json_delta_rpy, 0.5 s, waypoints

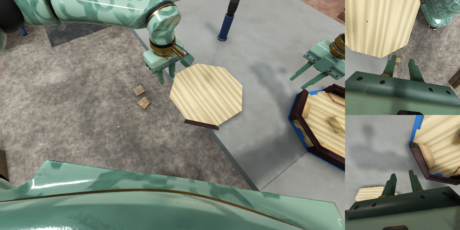R 547 -386 92, -4 11 -99, -71 -70 -4, 34. L 502 75 91, 2 -2 -100, -68 73 -4, 34. Base. Camera 170 8 491, 43 6 -90, 14 -99 0

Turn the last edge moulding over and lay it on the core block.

{"right": {"position": {"x": 30.5, "y": 106.3, "z": -25.5}, "rotation": {"roll": -5.3, "pitch": 7.2, "yaw": -50.9}}, "left": {"position": {"x": -19.4, "y": -16.8, "z": -14.4}, "rotation": {"roll": -3.7, "pitch": 2.2, "yaw": 51.2}}, "base": {"forward": 0.2, "left": -0.1, "turn_left": 0.0}}
